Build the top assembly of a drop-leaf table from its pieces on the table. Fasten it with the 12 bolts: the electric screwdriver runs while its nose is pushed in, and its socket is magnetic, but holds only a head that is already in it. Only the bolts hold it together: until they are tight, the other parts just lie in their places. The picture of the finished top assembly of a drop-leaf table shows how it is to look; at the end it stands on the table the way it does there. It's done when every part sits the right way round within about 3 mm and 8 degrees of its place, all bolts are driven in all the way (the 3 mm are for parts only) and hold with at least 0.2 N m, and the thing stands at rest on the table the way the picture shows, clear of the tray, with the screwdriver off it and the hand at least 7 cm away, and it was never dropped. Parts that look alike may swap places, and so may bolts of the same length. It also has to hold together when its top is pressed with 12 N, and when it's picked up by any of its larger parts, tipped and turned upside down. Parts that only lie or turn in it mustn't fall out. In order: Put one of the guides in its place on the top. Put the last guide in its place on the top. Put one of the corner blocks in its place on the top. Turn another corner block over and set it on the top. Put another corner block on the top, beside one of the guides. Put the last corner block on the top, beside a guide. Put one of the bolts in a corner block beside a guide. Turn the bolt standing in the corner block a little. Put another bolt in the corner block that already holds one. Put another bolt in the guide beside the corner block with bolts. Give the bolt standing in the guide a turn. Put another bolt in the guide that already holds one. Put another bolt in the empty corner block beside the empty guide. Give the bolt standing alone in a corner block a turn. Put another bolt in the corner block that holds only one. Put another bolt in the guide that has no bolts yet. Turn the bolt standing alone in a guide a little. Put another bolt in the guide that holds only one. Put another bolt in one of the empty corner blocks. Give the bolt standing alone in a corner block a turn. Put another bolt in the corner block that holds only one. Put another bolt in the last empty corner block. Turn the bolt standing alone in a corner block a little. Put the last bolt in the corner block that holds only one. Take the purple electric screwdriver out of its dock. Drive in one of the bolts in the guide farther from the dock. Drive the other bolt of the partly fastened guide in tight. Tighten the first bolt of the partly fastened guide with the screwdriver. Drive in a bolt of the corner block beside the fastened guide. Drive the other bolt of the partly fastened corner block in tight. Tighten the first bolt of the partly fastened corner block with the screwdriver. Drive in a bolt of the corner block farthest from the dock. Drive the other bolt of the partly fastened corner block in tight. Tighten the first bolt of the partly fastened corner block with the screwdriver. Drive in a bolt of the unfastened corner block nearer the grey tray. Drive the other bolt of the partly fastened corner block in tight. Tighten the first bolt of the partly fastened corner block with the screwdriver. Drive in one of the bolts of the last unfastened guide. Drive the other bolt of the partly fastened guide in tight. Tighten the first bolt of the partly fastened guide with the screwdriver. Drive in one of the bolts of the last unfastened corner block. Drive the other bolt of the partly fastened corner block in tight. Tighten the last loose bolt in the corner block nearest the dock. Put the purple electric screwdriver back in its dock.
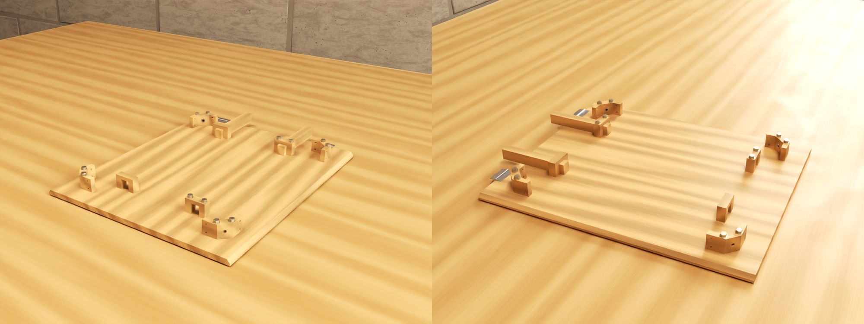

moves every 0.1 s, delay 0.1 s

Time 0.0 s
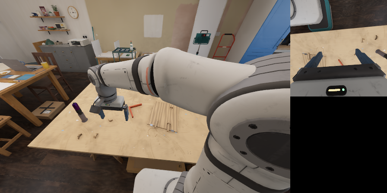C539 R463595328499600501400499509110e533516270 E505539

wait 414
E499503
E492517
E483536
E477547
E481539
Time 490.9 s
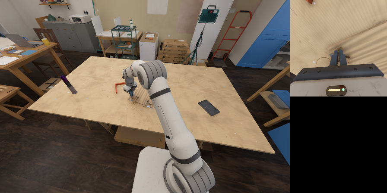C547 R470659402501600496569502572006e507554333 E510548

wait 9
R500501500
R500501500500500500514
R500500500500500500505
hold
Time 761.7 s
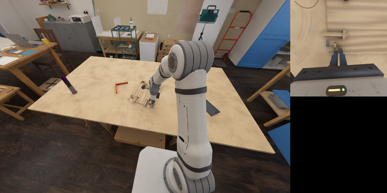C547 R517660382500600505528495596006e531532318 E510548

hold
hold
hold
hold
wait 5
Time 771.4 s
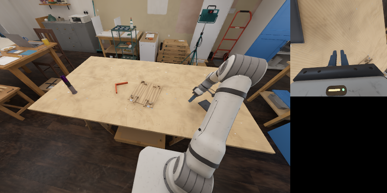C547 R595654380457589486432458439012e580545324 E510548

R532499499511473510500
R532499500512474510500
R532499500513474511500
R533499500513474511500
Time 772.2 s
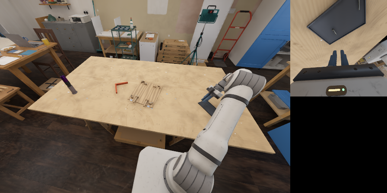C547 R620653380445581480501477403012e599562328 E510548

R526503499512481509500
R521507499510485507500
R513512499507490505500
R507516500503494503500
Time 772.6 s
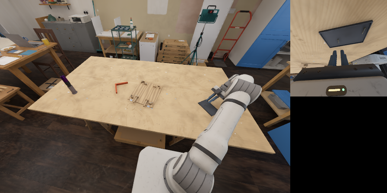C547 R630654380440577478531496405012e606574329 E510548

R502513500501498501500
hold
R500500500
hold
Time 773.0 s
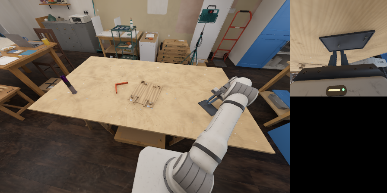C547 R632659380440576477535500406012e608579330 E510548

hold
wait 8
R500502499
R499507498500499500500
R499511498
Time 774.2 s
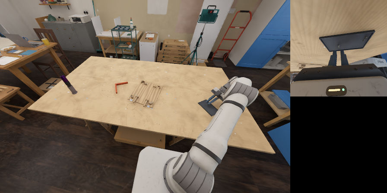C547 R632659380440576477535500406012e608579330 E510548

R499511499500499500500
R500509500500499500500
R500508500
R500507500
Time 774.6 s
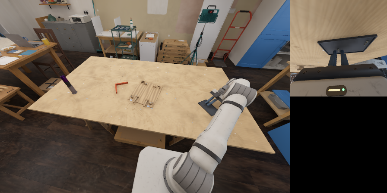C547 R632663379440576476537500407012e609581330 E510548

hold
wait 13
R500501500500500500488
hold
hold
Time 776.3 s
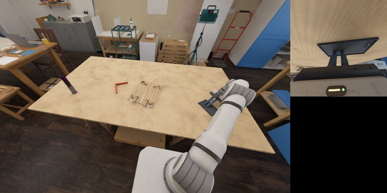C547 R632665379440576476537500407012e609582331 E510548

hold
hold
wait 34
R499493500
R496484502501500499500
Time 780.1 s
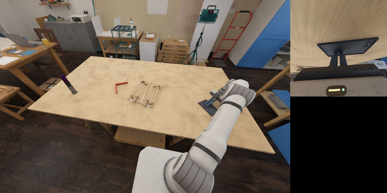C547 R632665379440576476537500407006e609582331 E510548

R484482508504500494500
R470487515507499489500
R460493521509498485500
R457496523510498484500
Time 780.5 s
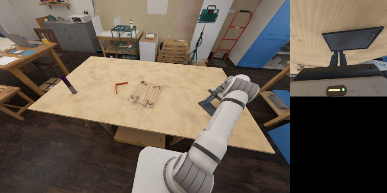C547 R626659383446582480537502407006e603571330 E510548

R456497524510498483500
R455496524510498483500
R455496525510498483500
R455497525510498483500
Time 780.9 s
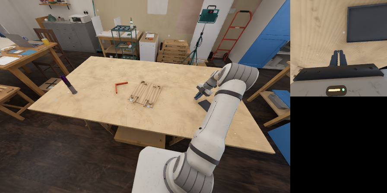C547 R608658392467594490541505409006e586554330 E510548

R455497525510497483500
R455496525510497483500
R456496524509498483500
R455496524509498483500
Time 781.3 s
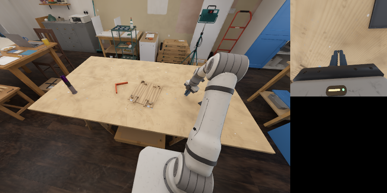C547 R592657401488599502545507411006e569544329 E510548

R454495524509497483500
R455494525509497483500
R456494524509498483500
R456495525509498482500
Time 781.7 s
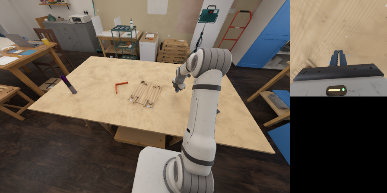C547 R571654412514598516550506414006e553541330 E510548

R455495525508498482500
R455495524508498482500
R455494524508498482500
R455494524508498482500
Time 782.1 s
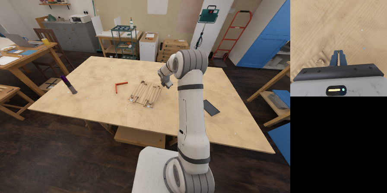C547 R553652422537589527554503416006e537544333 E510548

R459496522507498484500
R464500519506499486500
R475505513505499490500
R485511507503499494500
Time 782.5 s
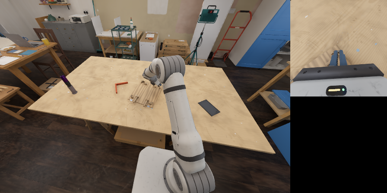C547 R536651431555575536556498417006e523552338 E510548

R495509503
R499505501
hold
hold
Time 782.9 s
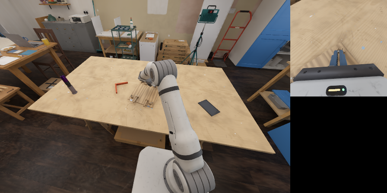C547 R532654433559571538557497418006e519556340 E510548

hold
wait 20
R501499500
R504499502500501499500
R507499504
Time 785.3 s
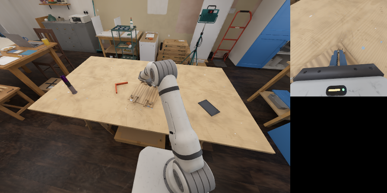C547 R532654433559571538557497418006e519556340 E510548

R509500505499502499500
R509499505
R507500505499501499500
R505500504
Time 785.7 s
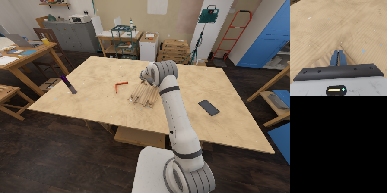C547 R536654435561571536555496416006e520558341 E510548

R503501502
R501502500
hold
R500502500
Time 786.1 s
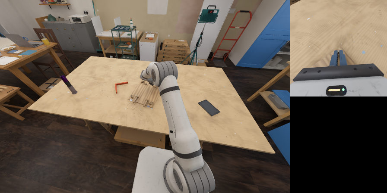C547 R537655436561571536555495416006e521559342 E510548

R500502500
R500502500
R500502500
R500502500
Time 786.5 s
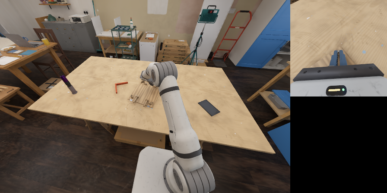C547 R537655436561571536555495416006e521560342 E510548

R500503500
hold
R500501499
hold
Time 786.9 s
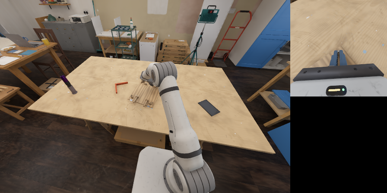C547 R537656436561571536555495416006e521560343 E510548

hold
hold
hold
hold
R500500500
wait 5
R500501500
R500503500500501500515
R500503500500501500507
hold
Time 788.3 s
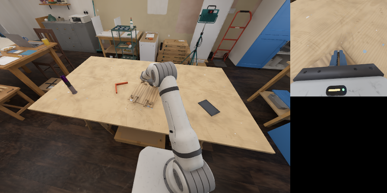C547 R537657436561571536555495416006e521561343 E510548

hold
hold
hold
hold
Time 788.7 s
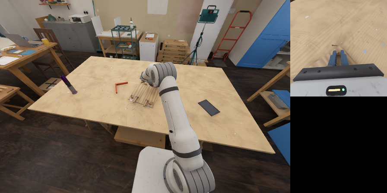C547 R537657436561571535554495416013e521561343 E510548

R500497500
R500495500
R500494500498500502500
R500495500497499505500
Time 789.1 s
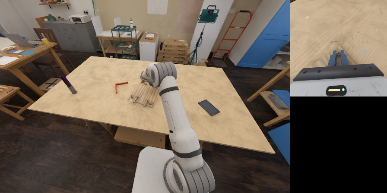C547 R537656436561571535554495416013e521560343 E510548

R500497500494499509500
R500499499492500513500
R499499499491500516500
R499500499490499517500
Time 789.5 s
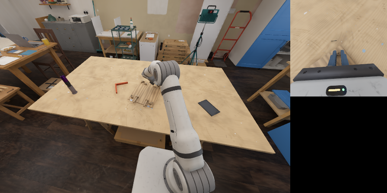C547 R537655436555578531555495417013e524558343 E510548

R499500500490499517500
R500501500490499516500
R500501500491499516500
R500500499490499517500
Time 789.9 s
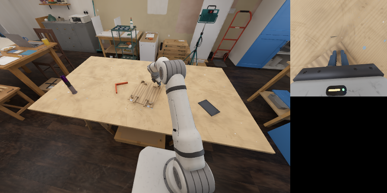C547 R536656436532593518557496418013e530558343 E510548

R500500499490500517500
R500500500490500516500
R500501500492499514500
R500501500494499511500
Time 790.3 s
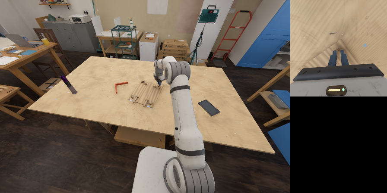C547 R536656436510599505558499419013e537562347 E510548

R500500499497500506500
hold
hold
R500499500500500500500
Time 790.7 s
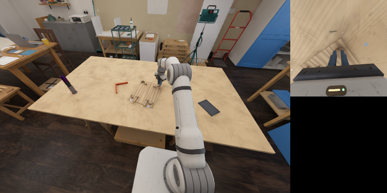C547 R536656436500600500559500419013e540565348 E510548

hold
hold
R500500500
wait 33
R499501499
R498503498
R498504498
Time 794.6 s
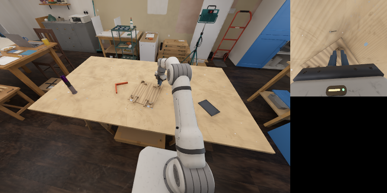C547 R536656436500600500559500419013e540565348 E510548

R500505499
R500505500
R500505500
R500504500
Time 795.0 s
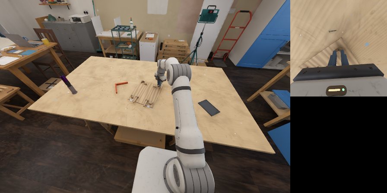C547 R536658436500600500559500419013e539565349 E510548

R500503499
hold
hold
R500500500500500500487
hold
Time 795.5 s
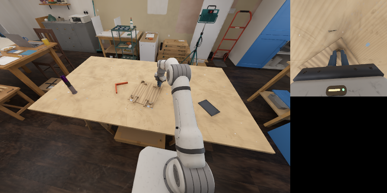C547 R536659435500600500559500419013e539566349 E510548

hold
hold
hold
hold
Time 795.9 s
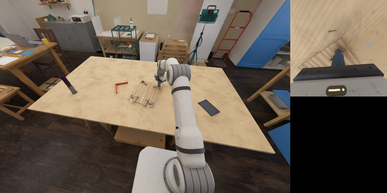C547 R536660435500600500559500419000e539566349 E510548

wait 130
R500497500500500500536
R501491500500502500500
R502487501500506500500
R503490503500511500500
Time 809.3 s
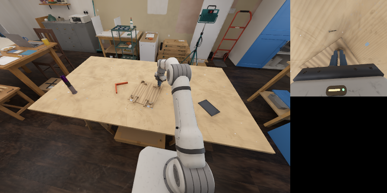C547 R536658435500600500558500419006e540565349 E510548

R504495506500517500500
R505498508500523500500
R507498508500526500500
R507497509500528500500
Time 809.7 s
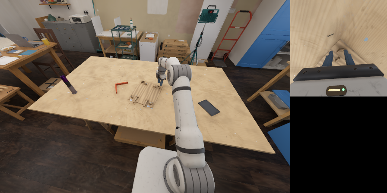C547 R538655438500600500534500406036e540566349 E510548

R507497510500529500500
R507497510500529500500
R508498509500529500500
R508497509500529500500
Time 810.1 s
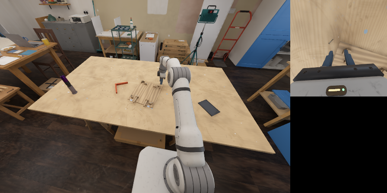C547 R541654442499600500494500400036e542571352 E510548

R508498509500530500500
R507497509500530500500
R507498509500529500500
R507497509501527500500
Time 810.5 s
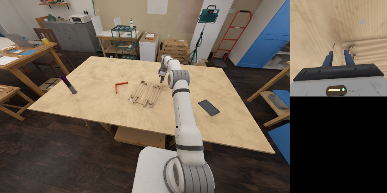C547 R544653445499600500453499411036e544576354 E510548

R507499508500525500500
R506501507500521500500
R504507505500516500500
R502511503500510500500
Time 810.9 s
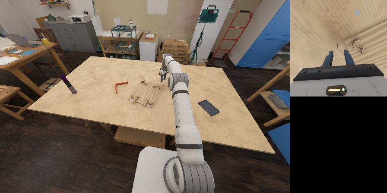C547 R546653448499600500427499431036e545582356 E510548

R501512501500505500500
R501508501
hold
hold
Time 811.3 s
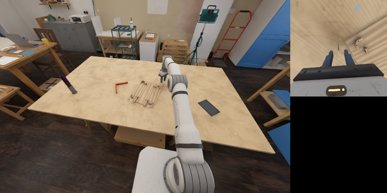C547 R547657449499600500423499437036e545586357 E510548

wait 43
R500500499500500500474
R500501499
R500503500
R500504500
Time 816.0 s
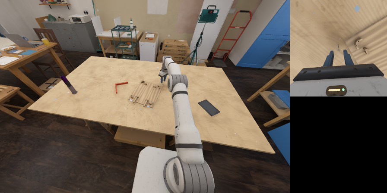C547 R547658449499600500423499436027e545585357 E510548

R500505500
R500507499
R500511500
R501512500
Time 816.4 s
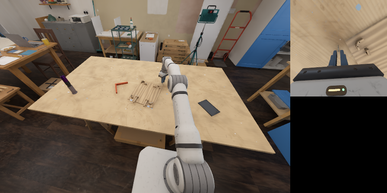C547 R547660449499600500423499436010e545586357 E510548

R500511500
R500508500
R500507500
R500507500
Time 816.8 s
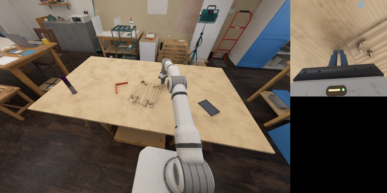C547 R547665449499600500423499436010e545588358 E510548

R500506499
R500504499
hold
hold
